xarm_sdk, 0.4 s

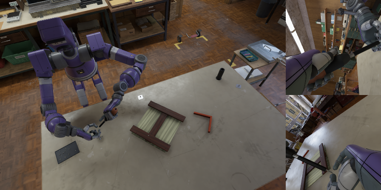R 561 25 157, -36 89 -27, 89 24 -38, 5, tips 18 33 107, 18 61 108, 6 44 72, -10 40 65. L 639 125 275, 82 -4 -57, -26 86 -44, 0, tips 65 -96 78, 22 -31 74, 5 -26 67, -11 -26 63. Base. Camera 1136 154 1119, -58 19 -79, 37 93 -5
right.set_servo_cartesian([561.3, 25.3, 156.9, -125.0, -62.0, 53.5])
right.set_gripper_position(40)
right.move_thumb(17.6, 33.0, 106.6)
right.move_index(18.2, 61.5, 108.0)
right.move_middle(6.4, 43.7, 72.0)
right.move_ring(-10.0, 40.4, 64.9)
left.set_servo_cartesian([639.3, 125.1, 275.3, -142.5, 44.2, -135.3])
left.set_gripper_position(0)
left.move_thumb(65.4, -96.0, 78.0)
left.move_index(21.5, -30.7, 74.5)
left.move_middle(5.3, -26.5, 67.1)
left.move_ring(-11.0, -25.9, 62.8)
base.move(0.0, 0.0, 0.0)

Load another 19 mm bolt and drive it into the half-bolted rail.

right.set_servo_cartesian([567.5, 8.6, 161.5, -125.0, -62.0, 53.5])
right.set_gripper_position(45)
right.move_thumb(17.6, 32.8, 106.9)
right.move_index(18.1, 60.9, 107.9)
right.move_middle(6.4, 43.7, 73.8)
right.move_ring(-10.0, 40.1, 65.5)
left.set_servo_cartesian([642.4, 135.6, 287.7, -142.9, 44.1, -135.3])
left.move_thumb(64.5, -95.6, 79.4)
left.move_index(21.6, -30.7, 70.9)
left.move_middle(5.2, -29.0, 61.5)
left.move_ring(-11.1, -29.0, 57.7)
